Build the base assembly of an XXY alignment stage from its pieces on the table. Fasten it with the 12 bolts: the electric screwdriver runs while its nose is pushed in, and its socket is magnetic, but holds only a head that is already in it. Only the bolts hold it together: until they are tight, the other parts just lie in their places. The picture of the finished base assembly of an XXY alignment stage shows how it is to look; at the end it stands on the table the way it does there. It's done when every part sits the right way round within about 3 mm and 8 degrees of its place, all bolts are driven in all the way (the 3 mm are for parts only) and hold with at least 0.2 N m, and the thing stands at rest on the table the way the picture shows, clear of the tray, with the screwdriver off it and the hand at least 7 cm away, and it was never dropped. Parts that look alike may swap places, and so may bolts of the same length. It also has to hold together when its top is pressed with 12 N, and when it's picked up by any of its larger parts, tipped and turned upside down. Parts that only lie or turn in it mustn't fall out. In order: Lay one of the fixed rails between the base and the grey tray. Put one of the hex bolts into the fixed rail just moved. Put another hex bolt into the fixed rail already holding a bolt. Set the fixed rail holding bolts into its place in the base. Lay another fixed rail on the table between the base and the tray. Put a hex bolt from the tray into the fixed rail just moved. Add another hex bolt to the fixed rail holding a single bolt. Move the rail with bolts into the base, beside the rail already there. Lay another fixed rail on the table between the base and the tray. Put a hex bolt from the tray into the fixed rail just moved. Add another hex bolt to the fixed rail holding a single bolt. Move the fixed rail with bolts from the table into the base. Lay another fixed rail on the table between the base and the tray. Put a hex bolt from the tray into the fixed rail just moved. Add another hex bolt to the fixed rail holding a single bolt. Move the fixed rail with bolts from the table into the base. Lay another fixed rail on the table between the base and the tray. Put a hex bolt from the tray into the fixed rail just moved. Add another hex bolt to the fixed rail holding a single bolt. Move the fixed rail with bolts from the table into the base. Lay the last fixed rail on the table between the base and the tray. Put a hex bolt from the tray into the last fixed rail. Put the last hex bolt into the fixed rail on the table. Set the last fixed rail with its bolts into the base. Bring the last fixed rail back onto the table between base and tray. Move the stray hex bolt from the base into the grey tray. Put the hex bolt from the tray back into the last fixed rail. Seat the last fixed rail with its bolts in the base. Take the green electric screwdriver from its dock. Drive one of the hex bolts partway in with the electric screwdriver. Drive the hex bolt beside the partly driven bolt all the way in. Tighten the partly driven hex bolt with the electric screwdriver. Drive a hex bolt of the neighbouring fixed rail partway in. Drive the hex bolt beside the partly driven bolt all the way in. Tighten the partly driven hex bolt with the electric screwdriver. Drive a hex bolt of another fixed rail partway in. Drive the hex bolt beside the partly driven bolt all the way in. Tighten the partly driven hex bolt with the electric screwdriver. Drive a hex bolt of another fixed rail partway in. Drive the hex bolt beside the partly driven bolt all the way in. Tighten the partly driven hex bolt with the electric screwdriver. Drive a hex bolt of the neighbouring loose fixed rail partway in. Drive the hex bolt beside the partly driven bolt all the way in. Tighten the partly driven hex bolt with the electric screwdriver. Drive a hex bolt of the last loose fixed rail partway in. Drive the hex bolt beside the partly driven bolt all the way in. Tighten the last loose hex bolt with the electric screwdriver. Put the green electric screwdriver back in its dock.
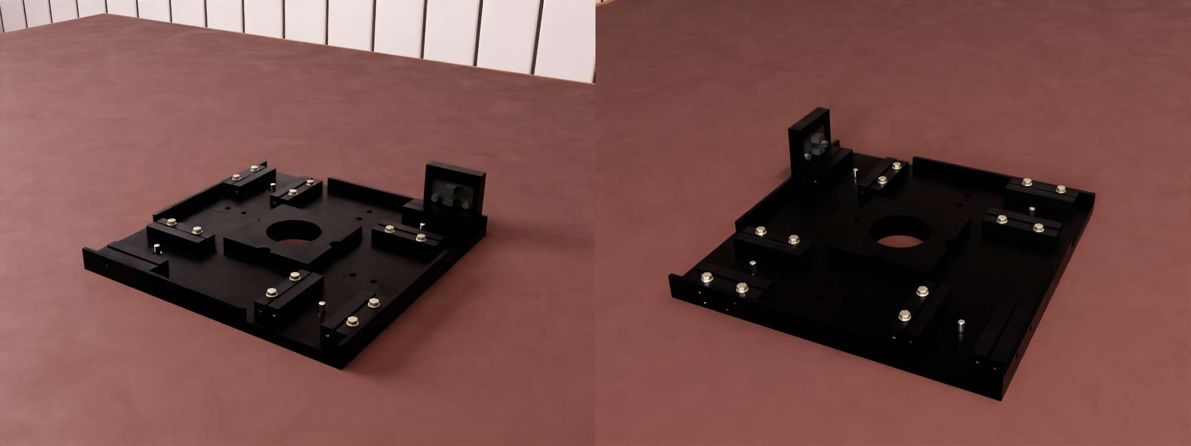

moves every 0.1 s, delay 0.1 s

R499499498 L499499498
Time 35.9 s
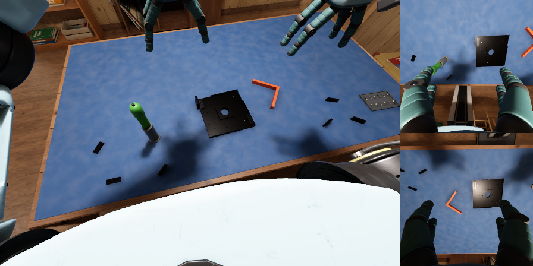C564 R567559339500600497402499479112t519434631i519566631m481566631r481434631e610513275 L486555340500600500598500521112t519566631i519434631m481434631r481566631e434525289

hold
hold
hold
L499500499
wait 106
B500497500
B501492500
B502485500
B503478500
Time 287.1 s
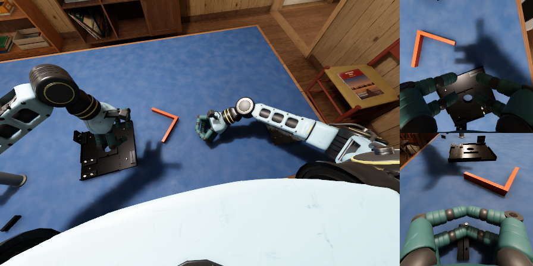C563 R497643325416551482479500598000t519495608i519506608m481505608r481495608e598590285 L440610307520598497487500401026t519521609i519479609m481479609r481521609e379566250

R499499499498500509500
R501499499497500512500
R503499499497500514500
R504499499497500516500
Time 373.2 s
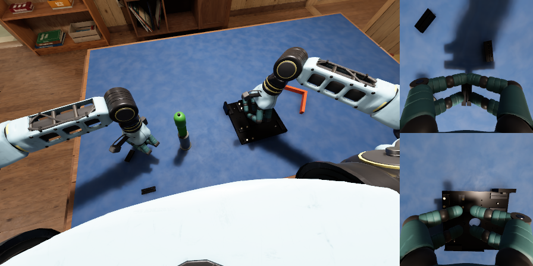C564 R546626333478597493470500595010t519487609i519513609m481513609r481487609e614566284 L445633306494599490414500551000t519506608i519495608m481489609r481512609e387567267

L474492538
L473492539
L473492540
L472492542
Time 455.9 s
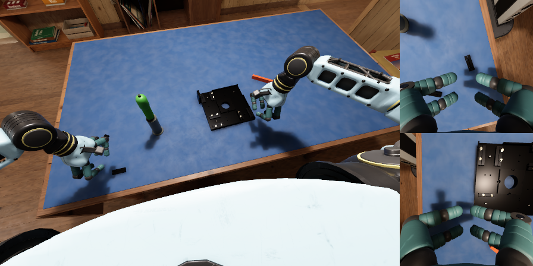C564 R555627337478597493468500595010t519487609i519513609m481513609r481487609e617562283 L418632288512599499498499400027t519521609i519479609m481479609r481521609e372556225

L500529491501479500500
hold
hold
hold
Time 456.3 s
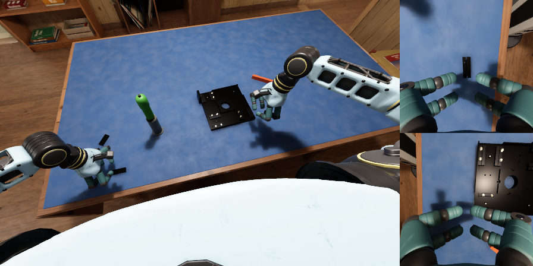C564 R555627337478597493468500595010t519487609i519513609m481513609r481487609e617562283 L418641285512599502521500402027t519521609i519479609m481479609r481521609e373557224

hold
hold
hold
L500500499
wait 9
L501500499
L503502500
L507504500500499500500
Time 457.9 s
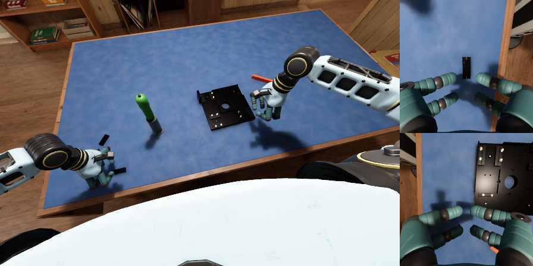C564 R555627337478597493468500595010t519487609i519513609m481513609r481487609e617562283 L418642285511599503521500402027t519521609i519479609m481479609r481521609e373558225

L512508502
L517512503
L520516504500499500500
L520517504e503515519
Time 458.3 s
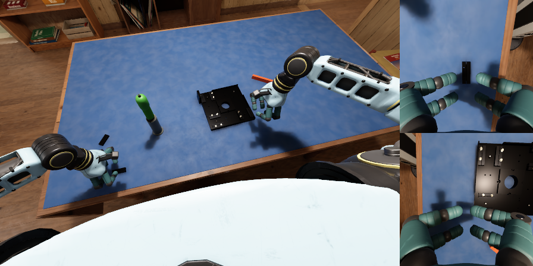C564 R555627337478597493468500595010t519487609i519513609m481513609r481487609e617562283 L421644286511599503522500402027t519521609i519479609m481479609r481521609e373560227

L515517502
L510516500
L505514500
L503511500
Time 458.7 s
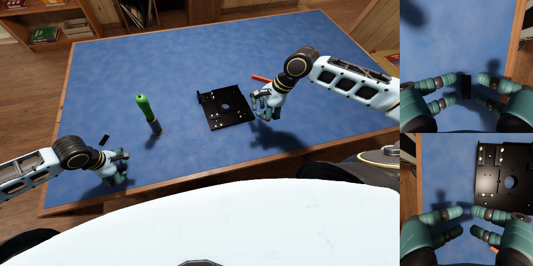C564 R555627337478597493468500595010t519487609i519513609m481513609r481487609e617562283 L426650287511599502523500403027t519521609i519479609m481479609r481521609e374565232

L501508499
L500505499
hold
hold
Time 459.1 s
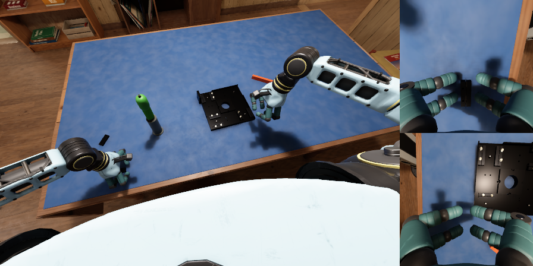C564 R555627337478597493468500595010t519487609i519513609m481513609r481487609e617562283 L427653287511599503523500403027t519521609i519479609m481479609r481521609e374566233

hold
Lt500495500i500505500m500505500r500495500
L500500499
Lt500495500i500505500m500505500r500495500
Lt500495500i500505500m500505500r500495500
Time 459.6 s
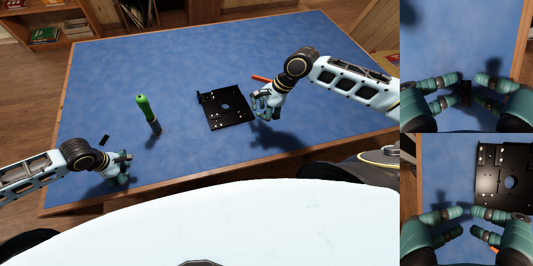C564 R555627337478597493468500595010t519487609i519513609m481513609r481487609e617562283 L427653287511599503523500403020t519518609i519482609m481482609r481518609e374566233

Lt500495500i500505500m500505500r500495500
Lt500495500i500505500m500505500r500495500
Lt500495500i500505500m500499500r500499500
Lt500495500i500505500
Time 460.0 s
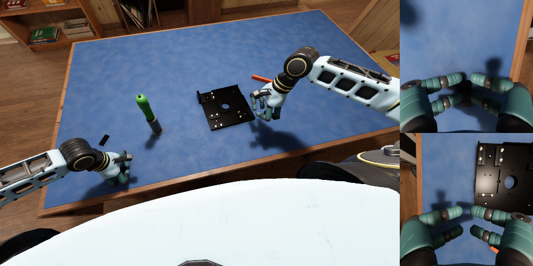C564 R555627337478597493468500595010t519487609i519513609m481513609r481487609e617562283 L426653287511599503523500403009t519512609i519487609m481486609r481514610e374566233

Lt500495500i500505500
Lt500495500i500505500
Lt500500499i500501499m500501499r500499499
Lt500499498i500503497m500505497r500495497
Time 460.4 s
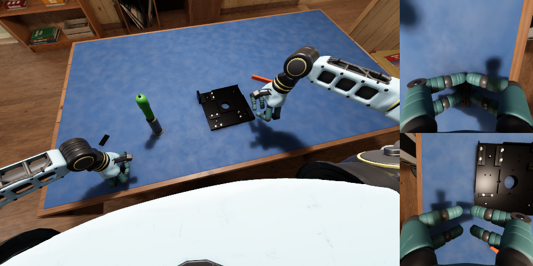C564 R555627337478597493468500595010t519487609i519513609m481513609r481487609e617562283 L426653287511599503523500403000t519506610i519492610m481485609r481514609e374566233

hold
Lt500498499m500505498r500495498
Lt500498499i500503498m500503499
Lr500496498
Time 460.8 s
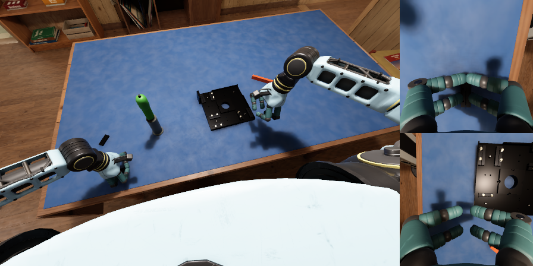C564 R555627337478597493468500595010t519487609i519513609m481513609r481487609e617562283 L426653287511599503523500403000t519506608i519493608m481487607r481511608e374566233

Lt500498498i500504497m500504498r500495497
Lt500497498i500505497m500505498r500494497
Lm500506497r500494496
Lt500497498i500505496r500493496
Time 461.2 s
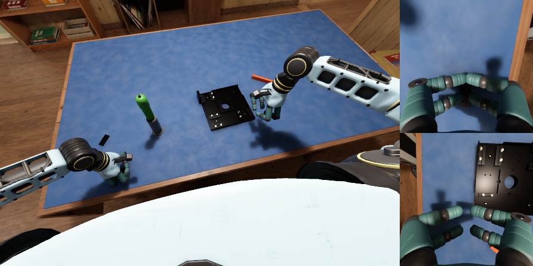C564 R555627337478597493468500595010t519487609i519513609m481513609r481487609e617562283 L426653287511599503523500403000t519506608i519494608m481487608r481511608e374566233

Lt500496498i500506496m500507496
Lt500496497r500492495
Li500507495m500508495
Lt500496497m500509495r500491494
Lt500495496i500508494m500509494r500490493
Lm500510494
Li500509493m500510493r500489492
L500500500m500511493
L500499500
L500496500
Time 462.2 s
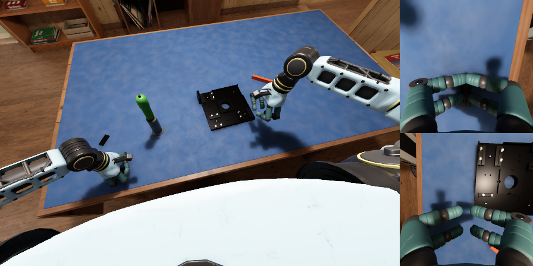C564 R555627337478597493468500595010t519487609i519513609m481513609r481487609e617562283 L426653287511599503523500403000t519505607i519494607m481488608r481511608e374566233

L500492499
L500487499
L500482497m500511492
L500476496
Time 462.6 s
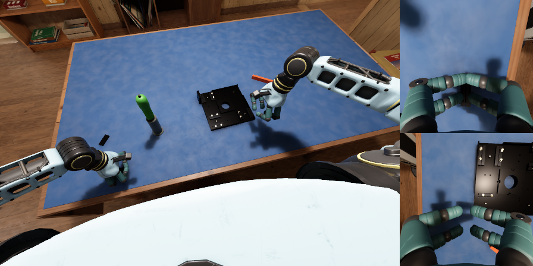C564 R555627337478597493468500595010t519487609i519513609m481513609r481487609e617562283 L426650287511599503523500403000t519505607i519494607m481487609r481511608e374565232

L501470494
L501464491
L502461488
L502460487
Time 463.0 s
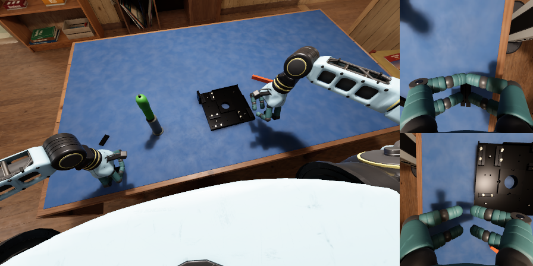C564 R555627337478597493468500595010t519487609i519513609m481513609r481487609e617562283 L427640285511599503523500403000t519505607i519494607m481487609r481511608e373560228

L502464487
L502472490
L502481493
hold
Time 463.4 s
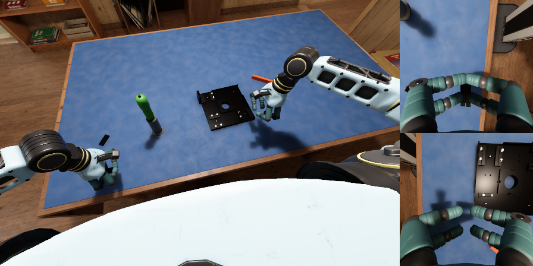C564 R555627337478597493468500595010t519487609i519513609m481513609r481487609e617562283 L427630282511599503523500403000t519505607i519494607m481487609r481511608e372555224

hold
hold
hold
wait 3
B501496500
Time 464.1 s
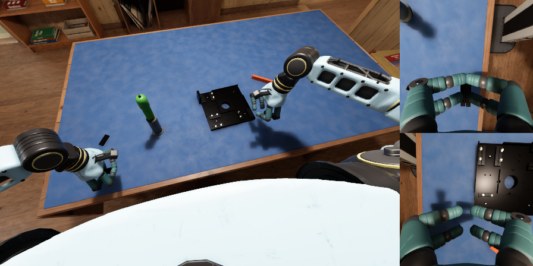C564 R555627337478597493468500595010t519487609i519513609m481513609r481487609e617562283 L428629281511599503523500403000t519505607i519494607m481487609r481511608e372555224

B502489500
B504480500
B505473500
B506466499
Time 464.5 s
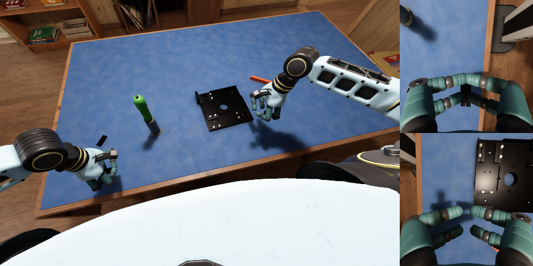C564 R558627339478597493468500595010t519487609i519513609m481513609r481487609e622562285 L431629283512599503523500403000t519505607i519494607m481487609r481511608e378555226

B507459499
B509452499
B510447500
B511442500
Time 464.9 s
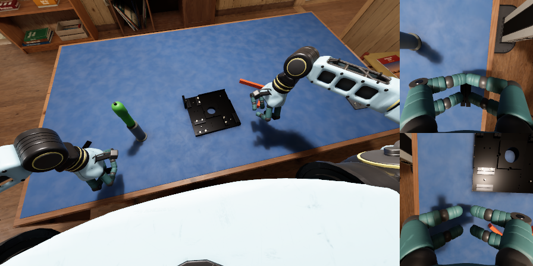C563 R556625335478597493468500595010t519487609i519513609m481513609r481487609e618560281 L428627278512599503523500403000t519505607i519494607m481487609r481511608e373553221

B511438499
B512435499
B512432499
B513430499
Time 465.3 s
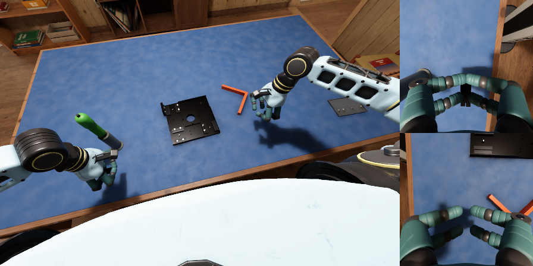C563 R563625338478597493469500595010t519487609i519513609m481513609r481487609e628560285 L435626283512599503522500403000t519505607i519494607m481487609r481511608e383553227

B513429499
B513429499
B512430499
B512432499
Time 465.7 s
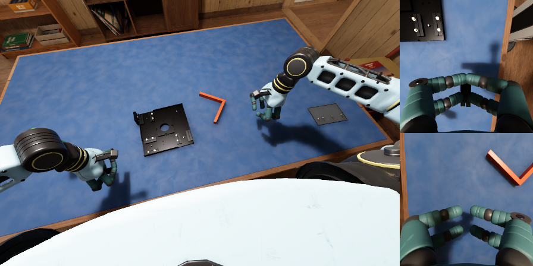C563 R567626340478597493468500595010t519487609i519513609m481513609r481487609e633561287 L440628284511599503523500403000t519505607i519494607m481487609r481511608e388554228

B512434500
B512437500
B511442499
B510447499
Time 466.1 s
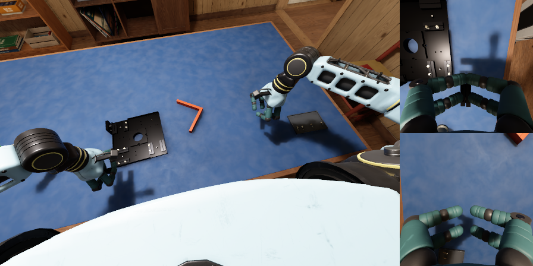C565 R560629336478597493468500595010t519487609i519513609m481513609r481487609e624564282 L432631279511599503523500403000t519505607i519494607m481487609r481511608e379557223

B508452499
B507458500
B506466500
B505473500
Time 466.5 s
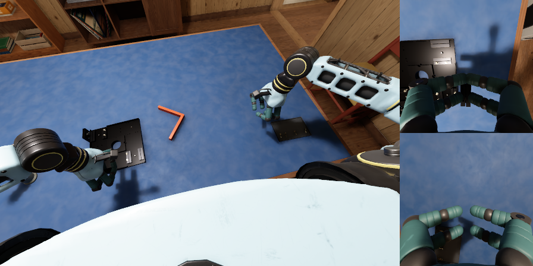C563 R562624338478597493468500595010t519487609i519513609m481513609r481487609e624558284 L434625281511599503523500403000t519505607i519494607m481487609r481511608e379551223

B504480499
B503488500
hold
hold
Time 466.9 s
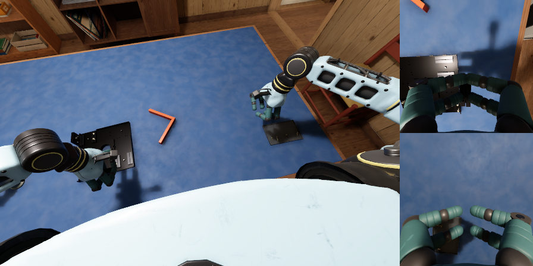C564 R556631338478597493468500595010t519487609i519513609m481513609r481487609e618566283 L429632281511599503523500403000t519505607i519494607m481487609r481511608e373558223

hold
hold
hold
hold
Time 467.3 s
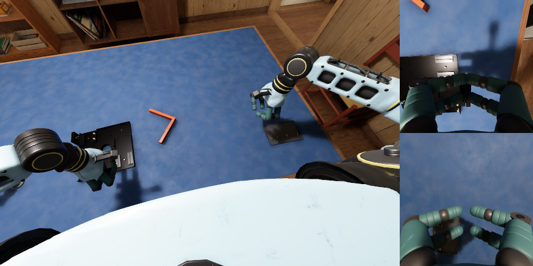C564 R556631337478597493468500595010t519487609i519513609m481513609r481487609e618566283 L429632281512599503523500403000t519505607i519494607m481487609r481511608e374558223

hold
hold
hold
hold
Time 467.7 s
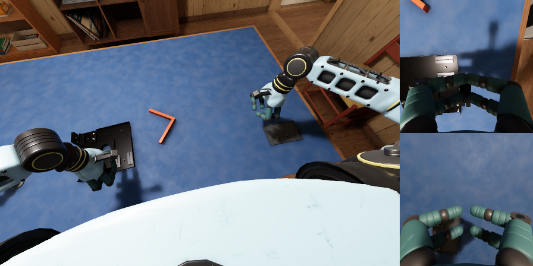C564 R556631337478597493468500595010t519487609i519513609m481513609r481487609e618566283 L428632281511599503523500403000t519505607i519494607m481487609r481511608e373558223

hold
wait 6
L504500501
L509501504
L518503509
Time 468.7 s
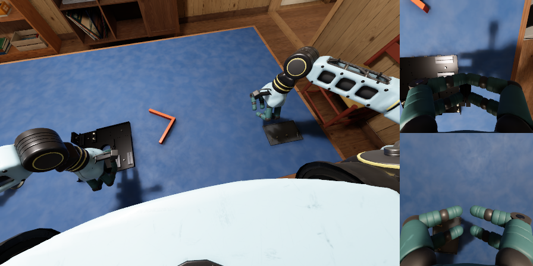C564 R556631337478597493468500595010t519487609i519513609m481513609r481487609e618566283 L429632281511599503523500403000t519505607i519494607m481487609r481511608e374559224

L526505514
L537507519
L546509524
L554510528
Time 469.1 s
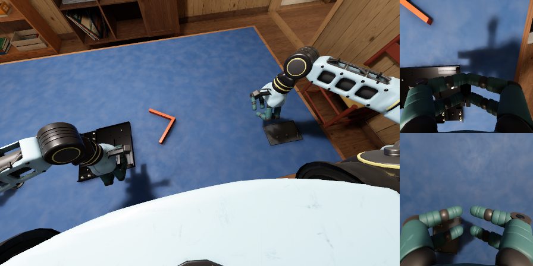C564 R556631337478597493468500595010t519487609i519513609m481513609r481487609e618566283 L439635287511599502523500403000t519505607i519494607m481487609r481511608e375567236

L558511531
L559511532e535535564
L559512533
L559512533
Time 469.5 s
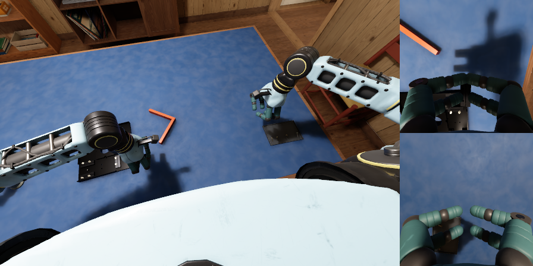C564 R556631337478597493468500595010t519487609i519513609m481513609r481487609e618566283 L457638297511599502523499403000t519505607i519494607m481487609r481511608e385579255

L559512533
L560512533
L560512533
L561512533e557512539
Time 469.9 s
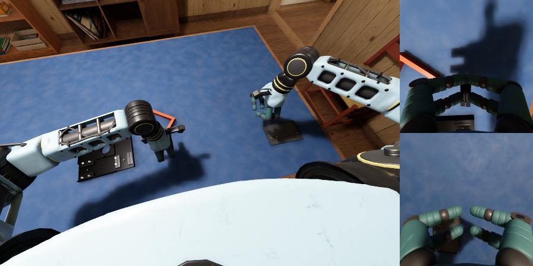C564 R556631337478597493468500595010t519487609i519513609m481513609r481487609e618566283 L475642307511599502523499403000t519505607i519494607m481487609r481511608e400587271

L560512533
L559512533
L557512532
L552513528
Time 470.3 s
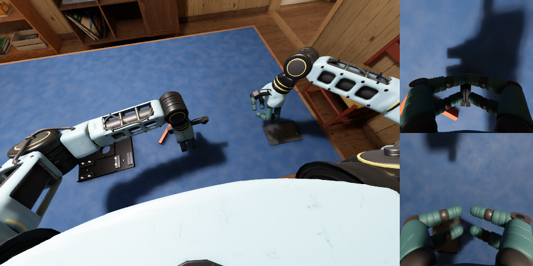C564 R556631337478597493468500595010t519487609i519513609m481513609r481487609e618566283 L493647318511599502523499403000t519505607i519494607m481487609r481511608e419589281

L545514524
L535515519
L525515514
L515515508
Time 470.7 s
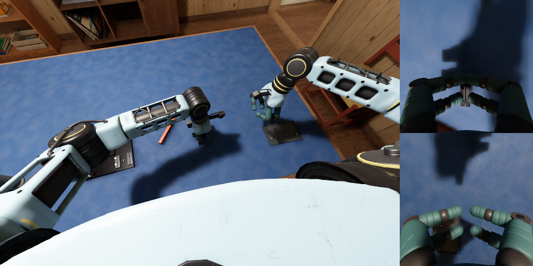C564 R556631337478597493468500595010t519487609i519513609m481513609r481487609e618566283 L506651324511599502523499403000t519505607i519494607m481487609r481511608e433590285

L507514503
L502512500
L499509499
L499506499
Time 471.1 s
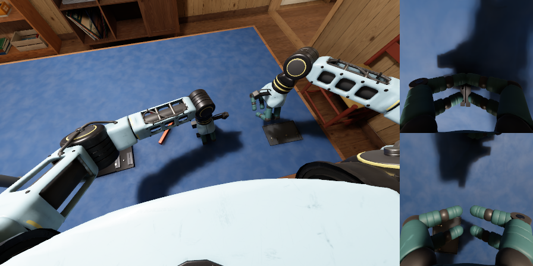C564 R556631337478597493468500595010t519487609i519513609m481513609r481487609e618566283 L508655325511599502523500403000t519505607i519494607m481487609r481511608e436591284

hold
L499502499
hold
hold
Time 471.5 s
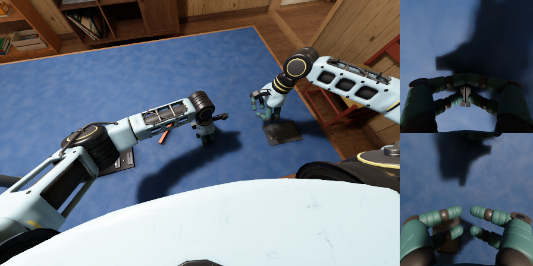C564 R556631337478597493468500595010t519487609i519513609m481513609r481487609e618566283 L508656326511599503523500403000t519505607i519494607m481487609r481511608e436592284

hold
hold
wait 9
R500499499500501500500i500499499m500499499r500501499
R502500497500504500500t500502499i500496498m500496498r500504498 Lt500500498i500502496m500506495r500495495
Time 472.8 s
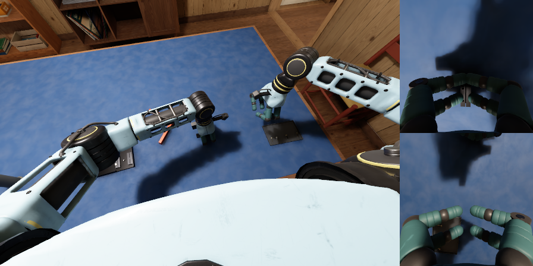C564 R556631337478597493468500595010t519487609i519513609m481513609r481487609e618566283 L508656326511599503523500403000t519505607i519494607m481488608r481511608e436592284

R506502495500509500500t500505497i500493496m500493496r500507496 Lt500510501i500492500m500497499r500504499
R512505491500517500500t500506496i500491494m500491494r500509494 Lt500515502i500485502m500492501r500510501
R519508487500525500500t500505497m500493496r500508495 Lm500490501r500511501
R527511484500534500500t500498502i500504503m500503503r500496503 L499498498t500508501i500490502m500493502r500508502
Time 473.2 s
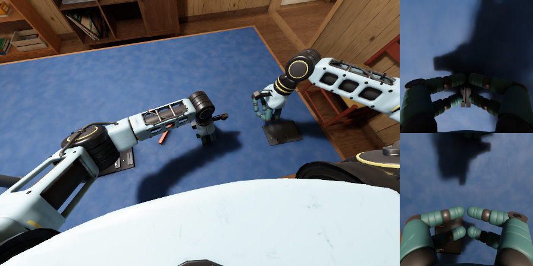C564 R558632336477597495479500598000t519492606i519506605m481507605r481494605e620561280 L508657326511599503523500403014t519516609i519486608m481484608r481516608e436592284

R532513481500540500500 Lr500503501
R535514480500544500500t500497503 L499496499m500499500
R536514479500546500500 L498493499
R537514478500547500500 L498487499e496494505
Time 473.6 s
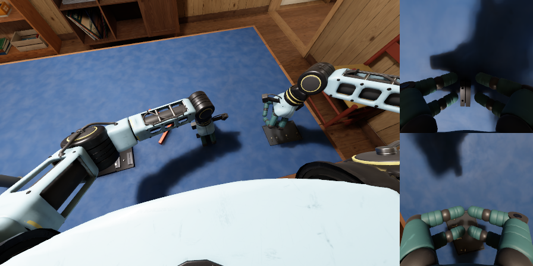C564 R568636331477597505520500598005t519489609i519511608m481510608r481489609e622547272 L508656325511599503523500403026t519521609i519479609m481479609r481521609e436592284

R537513478500547500500 L496482499
R537513479500547500500 L490476497500501500500
R536513480500547500500 L482472494500503499500
R535513480500547500500 L470471490500504499500
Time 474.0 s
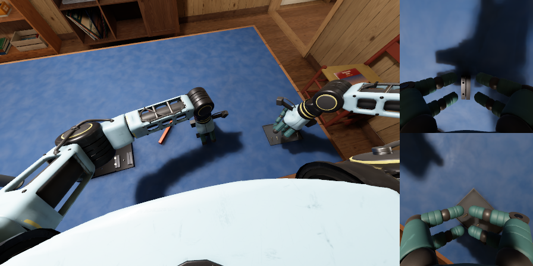C564 R581640325483597515565500576006t519489609i519511609m481510609r481489609e622535267 L506650325512599503523500403026t519521609i519479609m481479609r481521609e432589285

R533513480500546500500 L459472488500506499500
R531512481500543500500 L450472485500507498500
R527510484500537500500 L444473483500509498500e444487484
R521508487500529499500 L440473483500509498500
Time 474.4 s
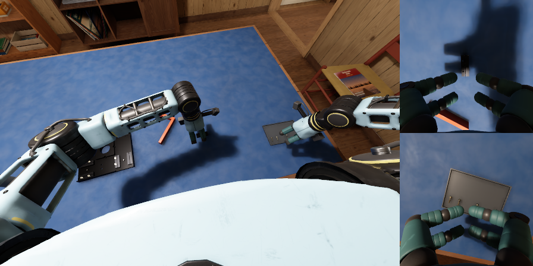C564 R592645318491597521593500537006t519489609i519511609m481510609r481489609e621531265 L494641322514599503517501401026t519521609i519479609m481479609r481521609e416587282

R515506491500520499500 L438474483500509498500
R508504494500512499500 L437475482499509499500
L438476481499509499500
R501500498 L437476481499509499500
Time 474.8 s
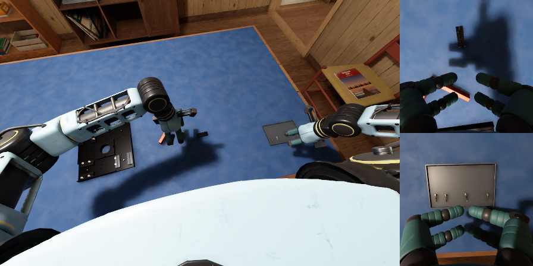C564 R597647316496597523599500516006t519489609i519511609m481510609r481489609e621532264 L476633317516599502507501400026t519521609i519479609m481479609r481521609e399582274

L437475481499509498500
L437474481499509498500
L439474481499509498500
L444477483499509499500
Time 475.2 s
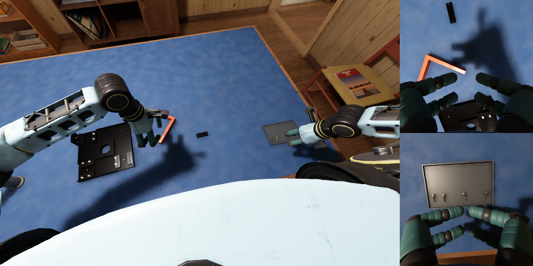C564 R597647315497597523599500515006t519489609i519511609m481510609r481489609e621532264 L457626311519598501498501400026t519521609i519479609m481479609r481521609e385575260

L452480486499508499500
L463485489499506499500
L474489492
L485494495
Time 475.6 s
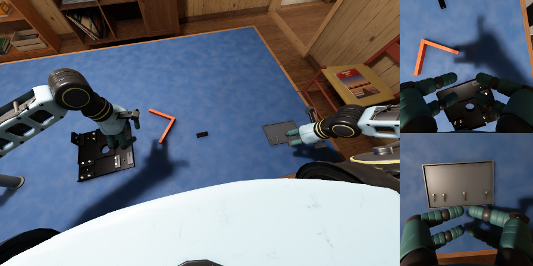C564 R598647316497597523599500515006t519489609i519511609m481510609r481489609e622532264 L443620307520598499490501400026t519521609i519479609m481479609r481521609e379570251

L492497497
hold
hold
hold
